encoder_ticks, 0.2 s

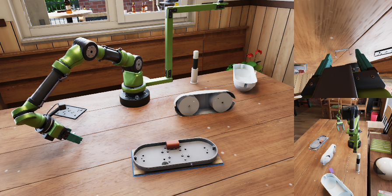R joints 49 57 -10 69 -28 113 -38, 247 -327 32, -31 53 -79, -86 -51 0, 77. Camera 967 -203 556, -84 24 -49, 30 95 -5
2607,2701,1939,2828,1730,3337,1613,77

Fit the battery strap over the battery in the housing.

2605,2711,1941,2825,1737,3327,1620,77
